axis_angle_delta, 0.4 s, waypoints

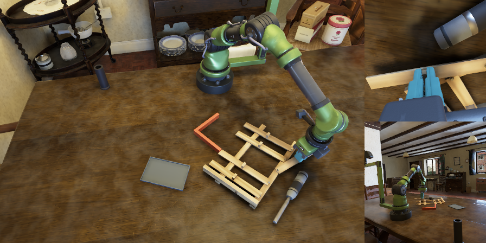R 471 187 799, -16 3 -99, 34 -94 -8, 7. Camera 884 -242 1508, -66 6 -74, 14 99 -4

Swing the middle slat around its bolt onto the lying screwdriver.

position: 0.1 0.1 0.0; rotation: -0.19 -0.16 -0.97 1.2; gripper: 0.0
